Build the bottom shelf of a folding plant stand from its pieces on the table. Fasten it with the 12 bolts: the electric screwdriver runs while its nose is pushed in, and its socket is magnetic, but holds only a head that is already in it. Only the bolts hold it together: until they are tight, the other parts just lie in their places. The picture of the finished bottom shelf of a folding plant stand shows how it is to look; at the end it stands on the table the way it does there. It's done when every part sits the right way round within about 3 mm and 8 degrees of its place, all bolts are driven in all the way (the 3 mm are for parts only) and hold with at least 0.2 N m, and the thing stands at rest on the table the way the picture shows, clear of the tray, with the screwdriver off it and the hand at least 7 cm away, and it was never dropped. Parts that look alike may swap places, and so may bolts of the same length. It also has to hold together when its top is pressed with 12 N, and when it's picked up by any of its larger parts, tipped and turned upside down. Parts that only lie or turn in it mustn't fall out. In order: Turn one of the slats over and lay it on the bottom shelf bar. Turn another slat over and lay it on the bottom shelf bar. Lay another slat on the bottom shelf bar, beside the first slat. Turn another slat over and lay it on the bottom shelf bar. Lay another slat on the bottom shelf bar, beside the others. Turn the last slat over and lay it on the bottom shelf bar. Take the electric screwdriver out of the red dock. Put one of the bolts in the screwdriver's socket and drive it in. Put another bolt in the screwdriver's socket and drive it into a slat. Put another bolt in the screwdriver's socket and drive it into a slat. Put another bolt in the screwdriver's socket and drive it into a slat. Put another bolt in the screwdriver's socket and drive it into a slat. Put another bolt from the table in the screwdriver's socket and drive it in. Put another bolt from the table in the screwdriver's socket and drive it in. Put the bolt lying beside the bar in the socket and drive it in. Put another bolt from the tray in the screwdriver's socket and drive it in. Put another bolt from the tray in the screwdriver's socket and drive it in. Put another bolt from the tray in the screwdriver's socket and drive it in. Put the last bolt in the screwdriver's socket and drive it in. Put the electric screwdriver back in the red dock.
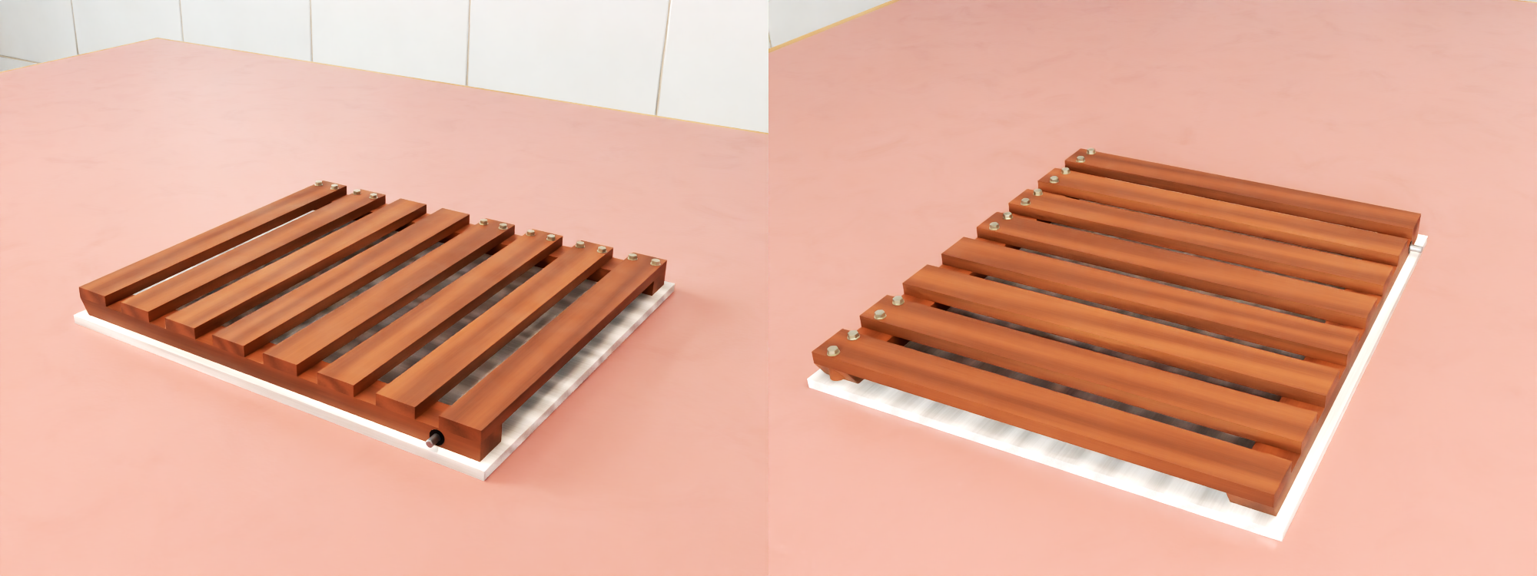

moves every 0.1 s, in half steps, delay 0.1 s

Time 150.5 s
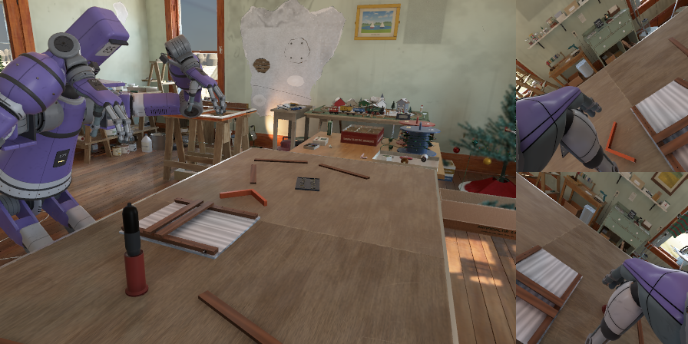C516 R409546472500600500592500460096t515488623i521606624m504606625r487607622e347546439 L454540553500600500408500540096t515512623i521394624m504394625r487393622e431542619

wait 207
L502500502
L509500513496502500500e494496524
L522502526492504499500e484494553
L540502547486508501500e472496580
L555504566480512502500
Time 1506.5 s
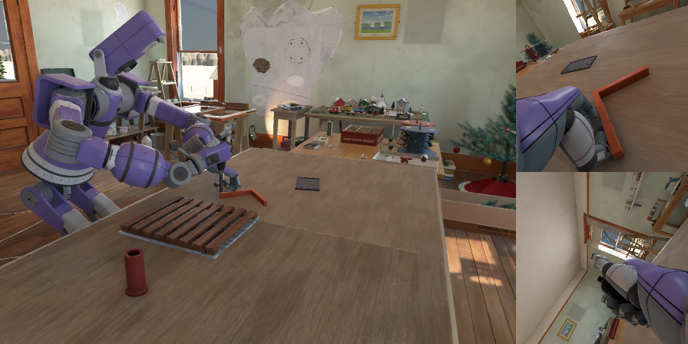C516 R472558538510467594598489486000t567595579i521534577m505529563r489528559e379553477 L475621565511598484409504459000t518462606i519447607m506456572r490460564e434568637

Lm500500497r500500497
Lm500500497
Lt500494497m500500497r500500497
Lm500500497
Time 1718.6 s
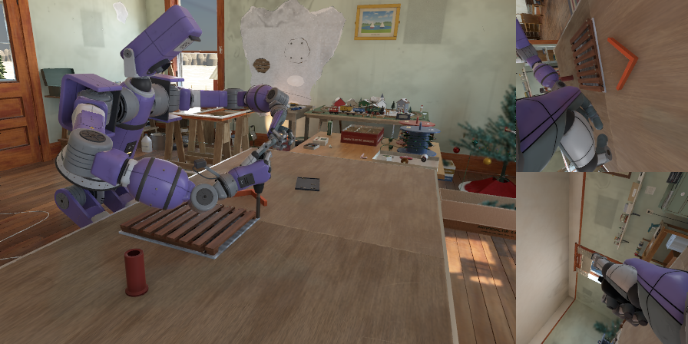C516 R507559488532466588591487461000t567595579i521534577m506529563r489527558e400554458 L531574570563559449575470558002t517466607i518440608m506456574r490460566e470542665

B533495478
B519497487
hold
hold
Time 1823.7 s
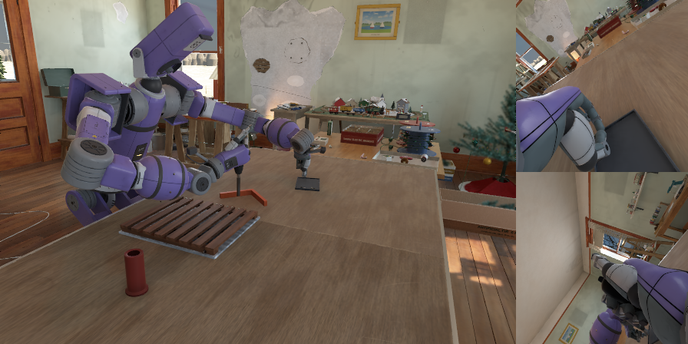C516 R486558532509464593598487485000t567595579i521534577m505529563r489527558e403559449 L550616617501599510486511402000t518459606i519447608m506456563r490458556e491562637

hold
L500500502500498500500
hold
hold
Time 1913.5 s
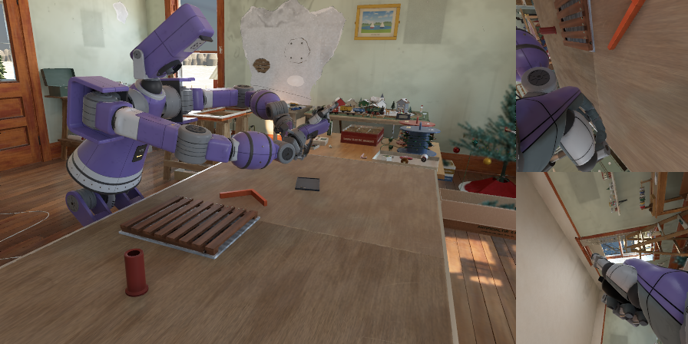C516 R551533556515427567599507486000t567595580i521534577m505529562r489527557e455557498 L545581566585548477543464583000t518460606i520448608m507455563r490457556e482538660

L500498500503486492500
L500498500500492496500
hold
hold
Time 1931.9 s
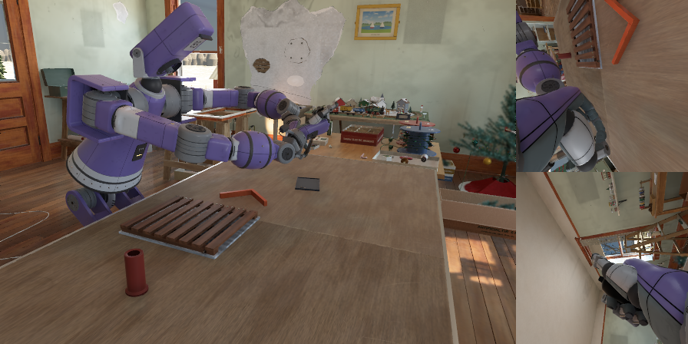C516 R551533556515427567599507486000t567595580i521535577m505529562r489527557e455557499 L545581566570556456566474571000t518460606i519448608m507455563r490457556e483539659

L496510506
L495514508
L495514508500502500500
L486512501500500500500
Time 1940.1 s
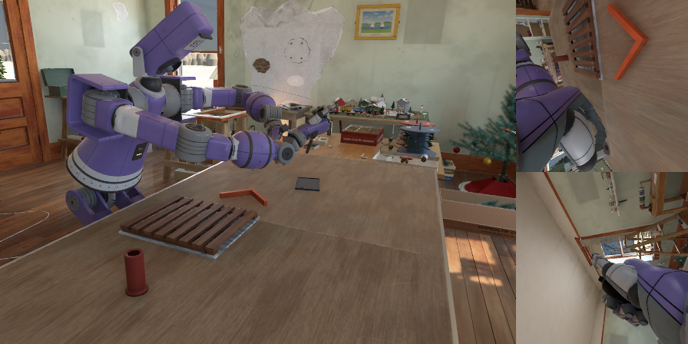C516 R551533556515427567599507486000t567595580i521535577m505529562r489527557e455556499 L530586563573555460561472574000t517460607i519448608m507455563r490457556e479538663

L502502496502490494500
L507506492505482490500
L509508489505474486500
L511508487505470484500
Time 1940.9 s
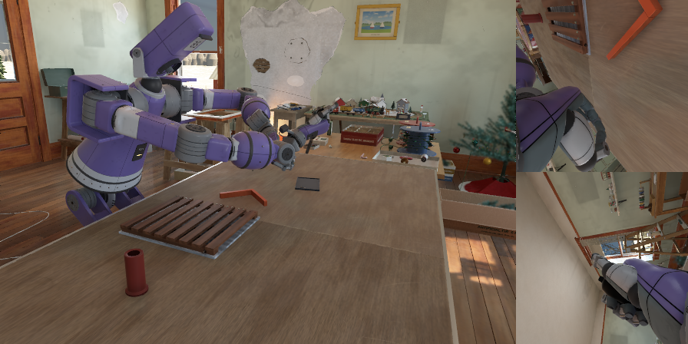C516 R552533556515427567599507486000t567595580i521535577m505529562r489527557e455557499 L534588560589543488531460586000t517460607i519448608m507455563r490457556e485541656

L511508487505468482500
L513510487505468482500
L513510487505468482500
L513508489505468484500t503483488
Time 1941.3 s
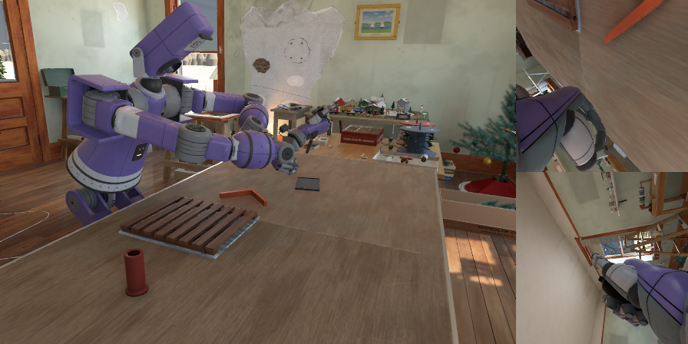C516 R552533556515427567599507486000t567595580i521535577m505529562r489527557e455557499 L537590558594531513502454589000t517460607i519448608m507455563r490457556e491546646

L513508487505470484500e525518432
L515508489507470485500i503513491
L515508489507470485500
L511508491505476486500
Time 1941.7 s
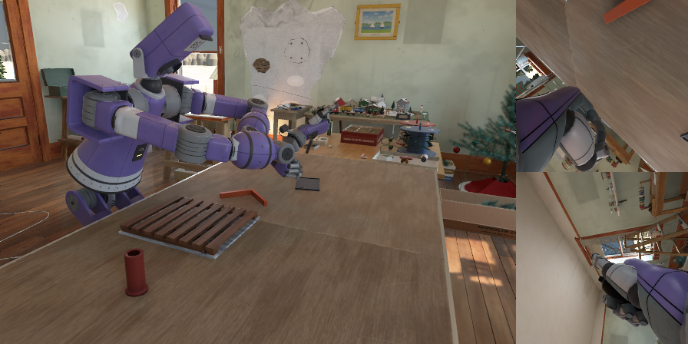C516 R552533556515427567599507486000t567595580i521535577m505529562r489527557e455557499 L540591557592520533480452585000t517460607i519448608m507455563r490457556e496551632

L507506492503482490500
hold
hold
hold
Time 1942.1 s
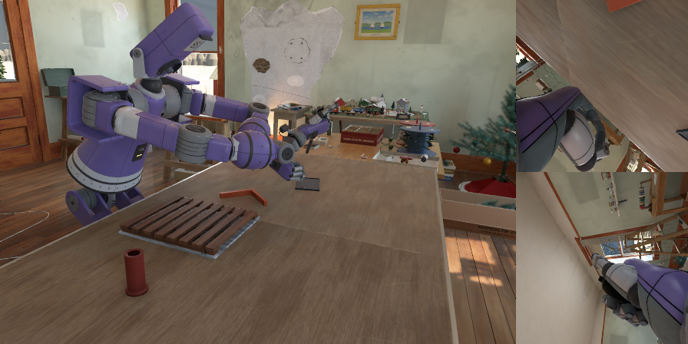C516 R552533556515427567599507486000t567595580i521535577m505529562r489527557e455557499 L542592556588513546465452580000t517460607i519448608m507455563r490457556e498554623

hold
hold
hold
hold
hold
hold
hold
hold
hold
hold
hold
hold
hold
hold
hold
hold
hold
hold
hold
hold
hold
hold
hold
Lt504483487
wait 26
L500498502
L503494512
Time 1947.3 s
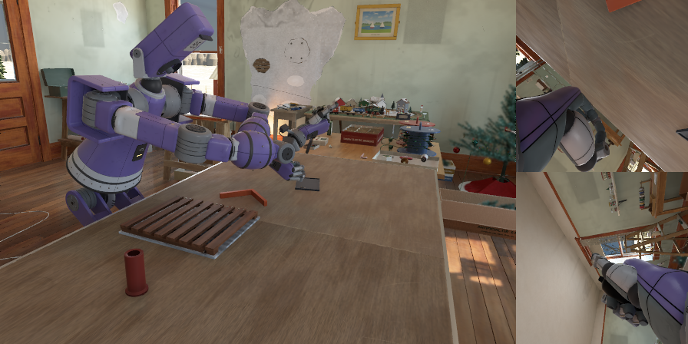C516 R551533556515427567599507486000t567595580i521535577m505529562r489527557e455557499 L542592556588513545466452580000t517460607i519448608m507455563r490457556e498554623

L506486527
L509480541500500498500
L508474549
L508472549
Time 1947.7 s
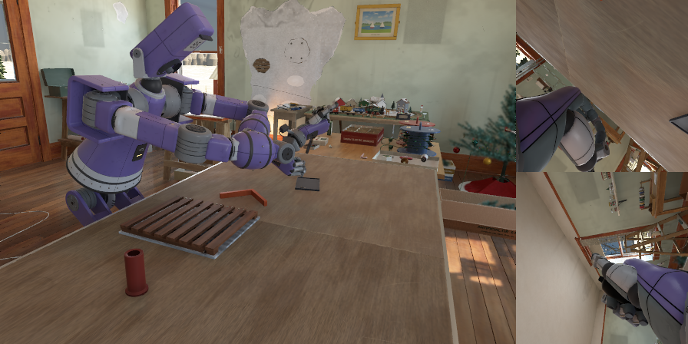C516 R551533556515427567599507486000t567595580i521535577m505529562r489527557e455557499 L543588562588512545465452580000t517460607i519448608m507455563r490457556e497552629

L507472541
L507476519e497480518
L506480500502498498500
L502486494502492496500
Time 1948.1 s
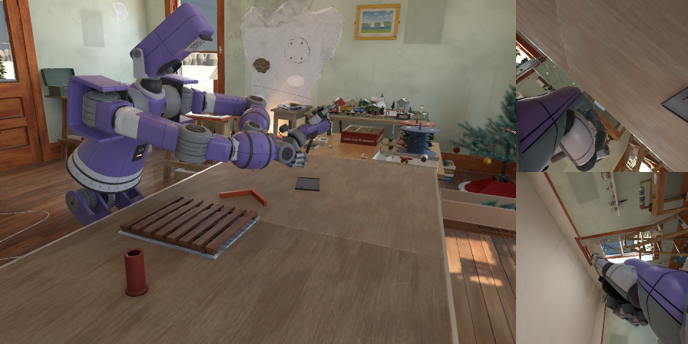C516 R551533556515427567599507486000t567595580i521535577m505529562r489527557e455557499 L545583569588512545465452580000t517460607i519448608m507455563r490457556e495548637

L500492494502488494500
L500496496502488494500
L500498496500490494500
L500498498i503513492
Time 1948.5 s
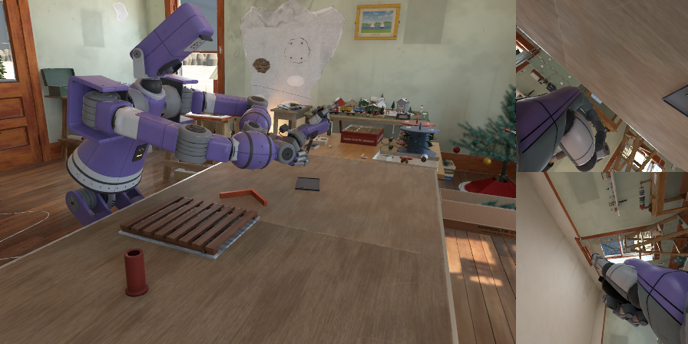C516 R552533556515427567599507486000t567595580i521535577m505529562r489527557e455557499 L545581568585508552457452577000t517460607i519448608m507455563r490457556e497548633

L500496498500500500500
L500496500500504502500
hold
hold
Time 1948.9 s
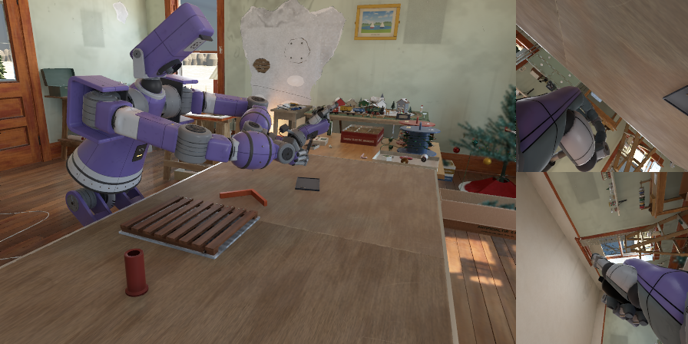C516 R551533556515427567599507486000t567595580i521535577m505529562r489527557e455557499 L545580568585508552457452577000t517460607i519448608m507455563r490457556e497548632

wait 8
L500498498
L500496498500502502500
hold
hold
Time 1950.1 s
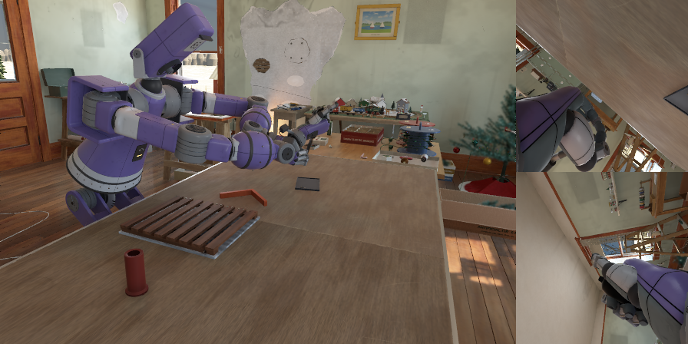C516 R552533556515427567599507486000t567595580i521535577m505529562r489527557e455557499 L545580567585508551458452577000t517460607i519448608m507455563r490457556e497548632

hold
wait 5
L500500498500502500500
L502500498500504502500
L502500500
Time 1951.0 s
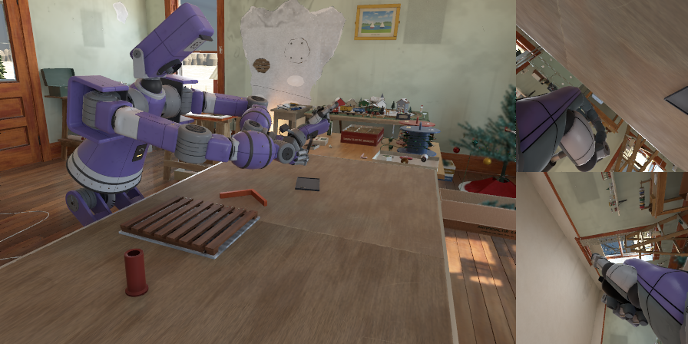C516 R552533556515427567599507486000t567595580i521535577m505529562r489527557e455557499 L545580567586509550460452578000t517460607i519448608m507455563r490457556e497548633

L502498502
L502498504500502500500
L500498504
L496498504
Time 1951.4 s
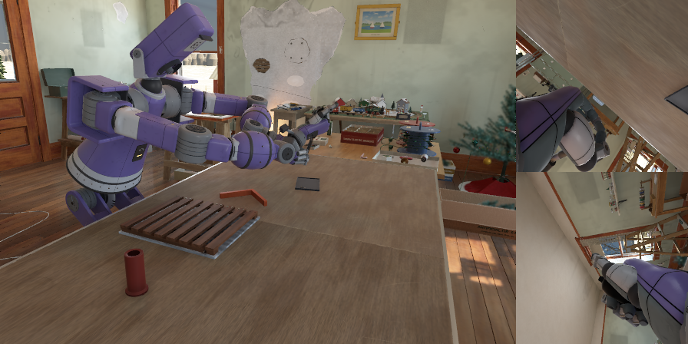C516 R551533556515427567599507486000t567595580i521535577m505529562r489527558e455557499 L545580567587510549461452578000t517460607i519448608m507455563r490457556e496548634

L494498502
L494498498500502502500
L496500496
L500502494
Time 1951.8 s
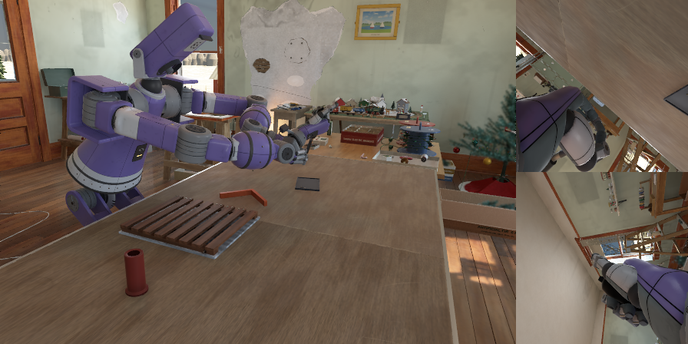C516 R552533556515427567599507486000t567595580i521535577m505529562r489527557e455557499 L544580567587510548462451579000t517460607i519448608m507455563r490457556e496548635

L502502494
L504500498498502500500i503512492
L506500500
L504500502
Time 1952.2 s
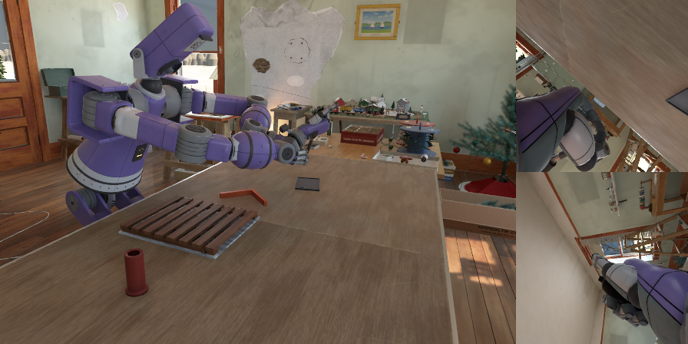C516 R552533556515427567599507486000t567595580i521535577m505529562r489527557e455557499 L545580567587511547463452579000t517460607i519448608m507455563r490457556e496548634

L502500504500502502500
L500498504
hold
L498498500
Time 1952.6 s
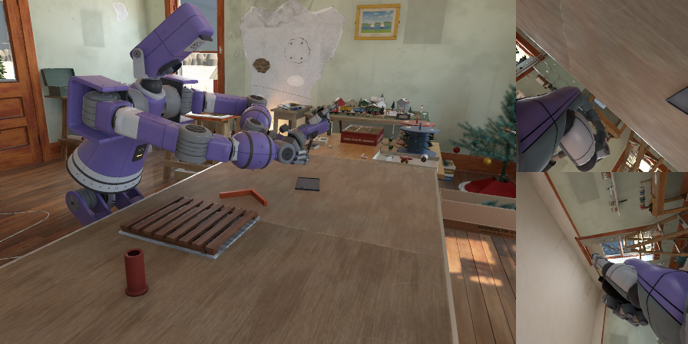C516 R551533556515427567599507486000t567595580i521535577m505529562r489527557e455557499 L545580567588511546464452580000t517460607i519448608m507455563r490457556e496548636

L496500500
L496500498500502502500
hold
hold
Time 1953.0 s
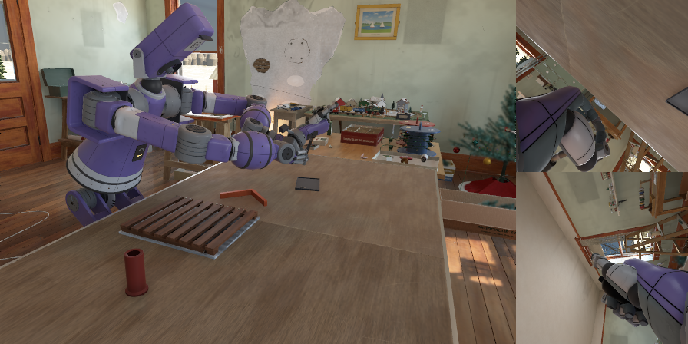C516 R552533556515427567599507486000t567595580i521535577m505529562r489527557e455557499 L545580567588512546465452580000t517460607i519448608m507455563r490457556e496547636

L500500498
hold
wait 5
L498498500500506502500
L498498502497514508500
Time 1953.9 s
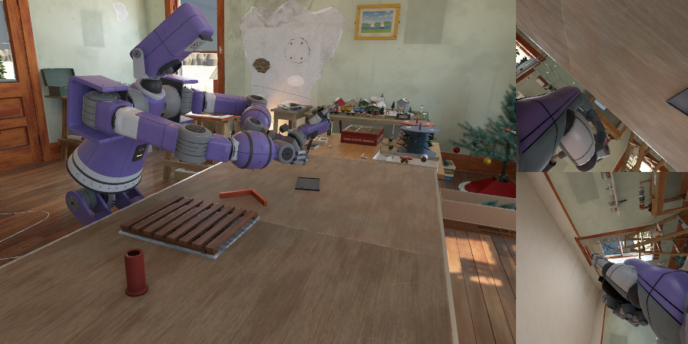C516 R552533556515427567599507486000t567595580i521535577m505529562r489527557e455557499 L545580567588512546465452580000t517460607i519448608m507455563r490457556e496547636

L500496502495520510500
L500496502495524512500
L500496502495524512500
L500498502497522512500
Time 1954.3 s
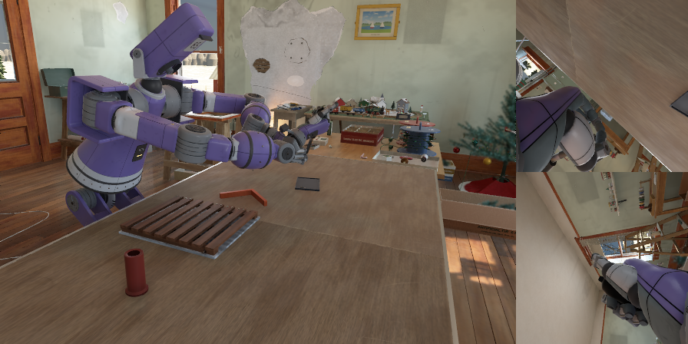C516 R552533556515427567599507486000t567595580i521535577m505529562r489527557e455557498 L545580567592518535477452584000t517460607i519448608m507455563r490457556e493546643

L500500502497520512500
L500500502497516508500e488484523
L500498500498508504500
hold
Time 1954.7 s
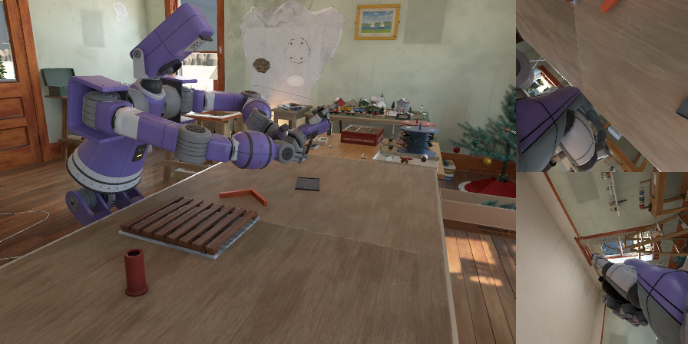C516 R552533556515427567599507486000t567595580i521535577m505529562r489527557e455557498 L545580566594527520495453588000t518460607i519448608m507455563r490457556e489543650

L500498500
hold
hold
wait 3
L500500500500506504500
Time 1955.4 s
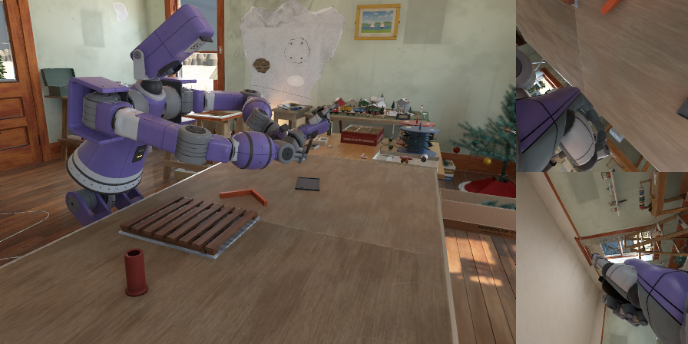C516 R552533556515427567599507486000t567595580i521535577m505529562r489527557e455557498 L545580566594527518497453588000t518460607i519448608m507455563r490457556e489542650

L500500500497514508500
L500498502497520510500t504482486
L500498502497522512500
L500498502495524514500
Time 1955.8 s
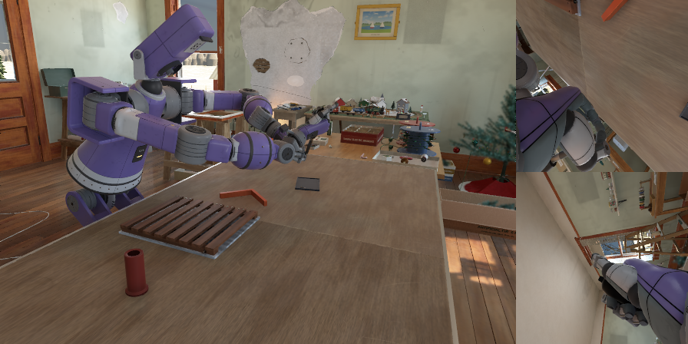C516 R552533556515427567599507486000t567595580i521535577m505529562r489527557e455557498 L545580566594532509507454589000t518460607i519448608m507455563r490457556e487541653

L500498502495524514500
L500498502495522512500
L500498502497518510500
L500498502498510506500
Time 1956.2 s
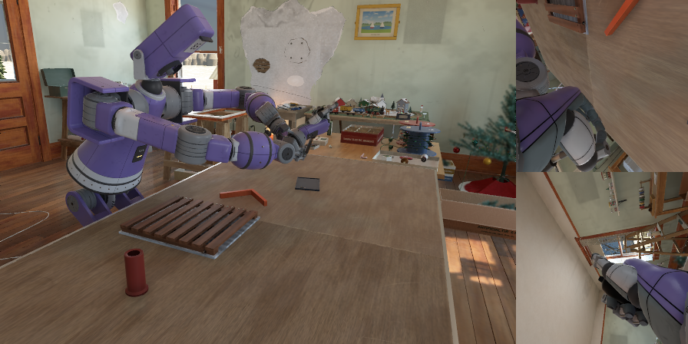C516 R552533556515427567599507486000t567595580i521535577m505529562r489527557e455557498 L545580566591541492526459587000t518460607i519448608m507455563r490457556e484539658

hold
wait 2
Li503512493
hold
hold
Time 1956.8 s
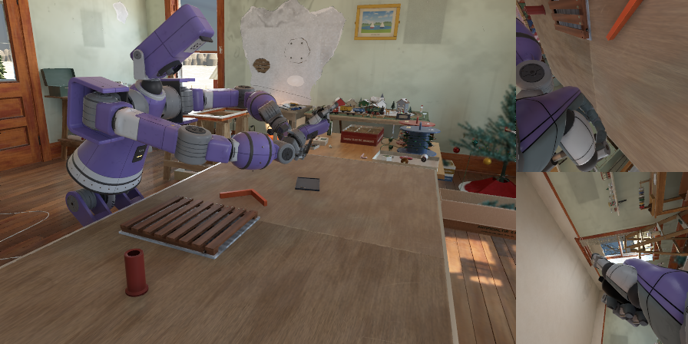C516 R552533556515427567599507486000t567595580i521535577m505529562r489527557e455558498 L545580566590543488531460587000t518460607i519448608m507455563r490457556e483539659

hold
Lt503482486
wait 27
Lt502482486
hold
hold
hold
hold
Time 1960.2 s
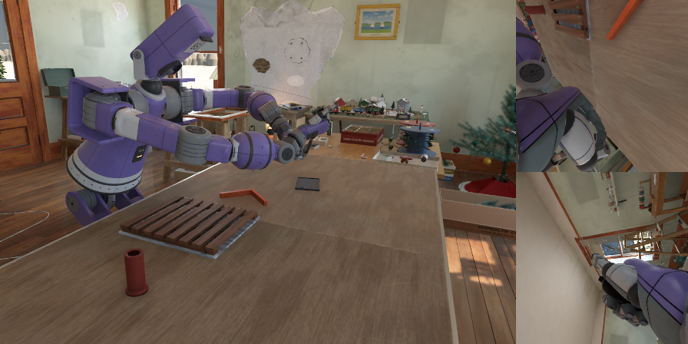C516 R551533556515427567599507486000t567595580i521535577m505529562r489527557e455558498 L545580566590543488531460587000t518460607i519448608m507455563r490457556e483539659

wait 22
Lt502482485
hold
hold
hold
hold
hold
hold
hold
hold
hold
hold
hold
hold
Lt502485488i502510495
Lt501487490i501507496
Lt501494495i501504498
Lt500501500i500501500
L500500500i500499500
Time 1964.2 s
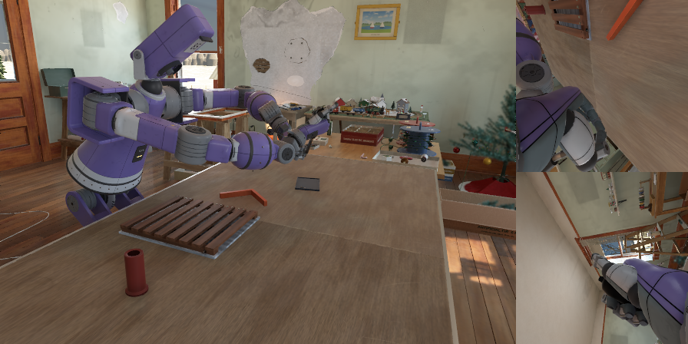C516 R551533556515427567599507486000t567595580i521535577m505529562r489527557e455558498 L545580566590543488531460587000t518460607i519448608m507455563r490457556e483539659

Lt500502500i500498500
Lt500502500i499497500
Lt500505500i499494500m500501503r500501503
Li499494500m500501507r500502506
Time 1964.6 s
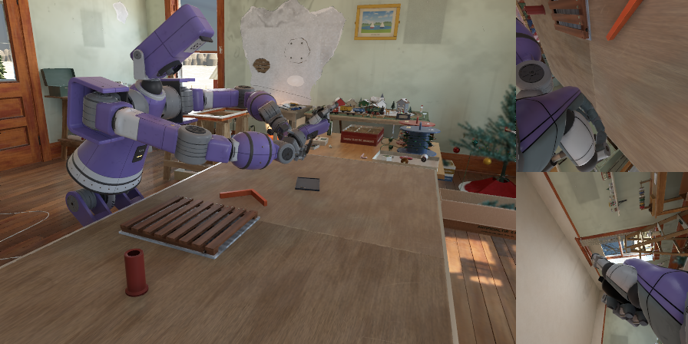C516 R552533556515427567599507486000t567595580i521535577m505529562r489527557e455558498 L545580566590543488531460587000t518462607i519446608m507455563r490457556e483539659

Lm499501509r500502508
hold
Lm500500502r500500504
R500496498 L492496501m500500502
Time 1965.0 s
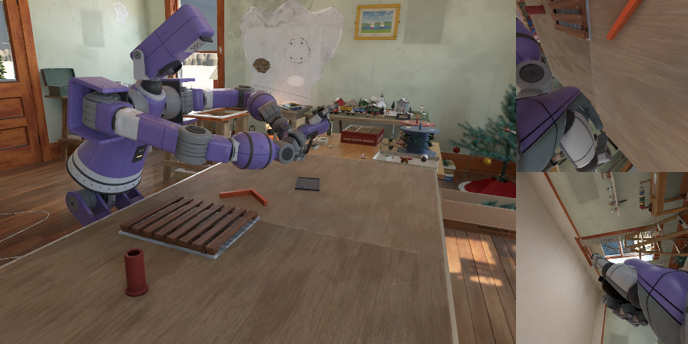C516 R552533556515427567599507486000t567595580i521535577m505529562r489527557e455557498 L545580566590543488531460587002t518465607i518440608m506457571r490460563e483539659

R500490496 L482492503m500500502r500500502
R501482490 L467484506
R503474486 L453478508i500501500m500499502
R506466480 L459480509498492506500t500499499i500502499
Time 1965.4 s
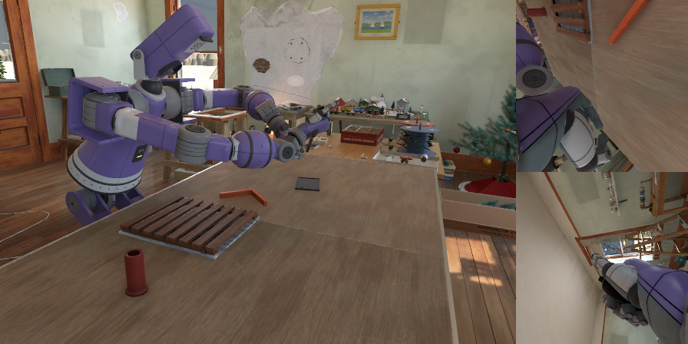C516 R552531555515427567599507486000t567595580i521535577m505529562r489527557e455557497 L541578566590543488531460587002t518466607i518440608m506457573r490460566e481538661

R508460481 L475486508491482513500t500496498i501504498m500499499r500500498
R502462476498500500500 L492492505488476519500t500494497i501506497m500500497r500500497
R492470475496502500500 L504498506486474519500
R476488474492502497500 L510496505486472519500i501504498m500500497r500500497
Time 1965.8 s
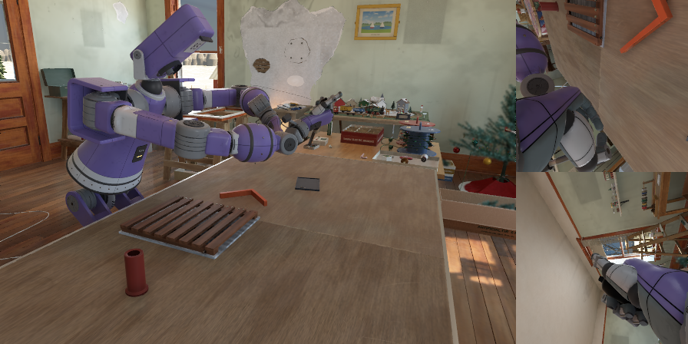C516 R553524551515427567599507486000t567595580i521535577m505529562r489527557e455552494 L535576569587550495524467591000t518463605i519444607m506456572r490460564e480538663

R460512477488502497500 L510498505486472521500t500503502i499497502m500500502r500500503
R450526476488504497500e467514439 L510498505486472521500i499496502e509490489
R448530478488504497500 L510500505486472519500
R445532480486502495500 L510498505486472519500m500500502
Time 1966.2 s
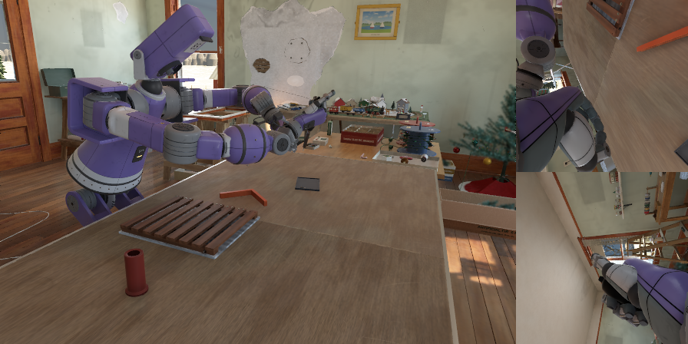C516 R545525546515432572598504483000t567595580i521535577m505529562r489527557e449554483 L537576570578563506508480598000t518462605i519444607m506457572r490460565e481537661

R445534480486502495500 L510498505486472521500
R445532480486504495500 L510498507486472521500
R446532478486504497500 L510498507486470521500
R447530480486502495500 L512498507488472519500
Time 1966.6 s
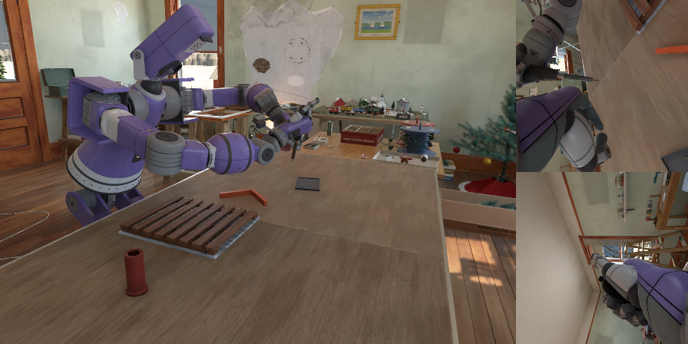C516 R534533541516439577598500480000t567595580i521535577m505529562r489527557e440558472 L538576572565575515490490599000t518464606i518442608m506457574r490460566e483536659

R445532480486502495500 L512500507488472519500
R445530482486502495500e457502463 L512500507486472519500
R445530482486504497500 L512500507486472521500
R445530480486504497500 L511500509486472521500
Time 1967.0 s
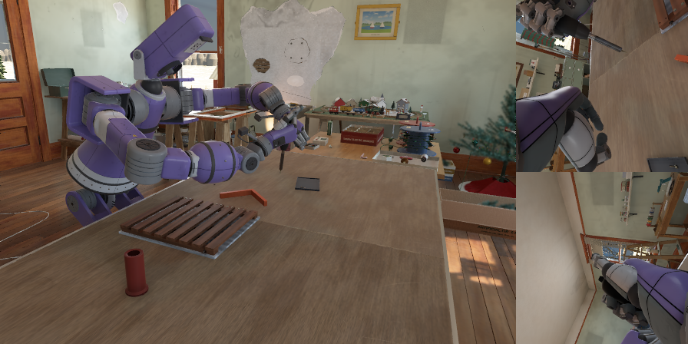C516 R524539538517445582597496478000t567595580i521535577m505529562r489527557e430561464 L540576573552583519472495596000t518464606i518442608m506457574r490460566e485536657

R445532480486502497500 L511500509486470521500
R447532480486502495500 L511498509486470519500
R448530478486502495500 L512498507486472519500
R450530478486502495500e456492473 L512500507486474519500
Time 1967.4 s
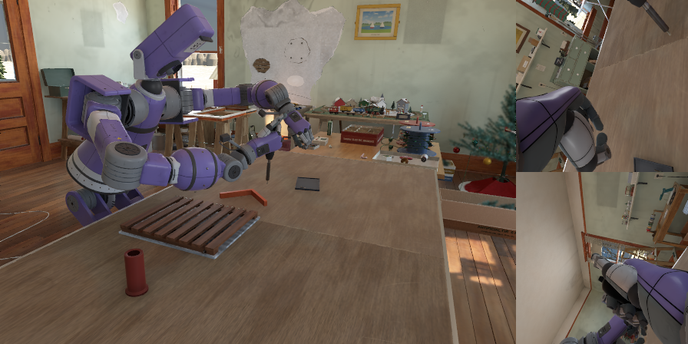C516 R511547533518454587596491475000t567595580i521535577m505529562r489527557e420562457 L542576575531593519450499587000t518464606i518442608m506457574r490460566e486536655

R451530480486502495500 L511500509486472519500e502494494
R459530483488502497500e461496483 L511498511486472519500
R469530488492502497500 L509500511486472519500e502494496
R479536492494500500500 L509504511488470519500
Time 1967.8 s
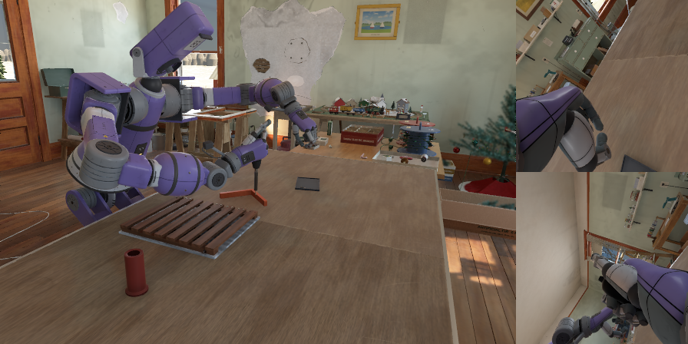C516 R500553528519461590595486474000t567595580i521535577m505529562r489527557e410560452 L544576577514598513434499575000t518464606i518442608m506457574r490460566e486536654

R486522497496500498500 L509498509489468515500
R492530497 L505512510491466513500
R498530500498500500500 L505510508491466509500
R500526502 L503512508493464508500
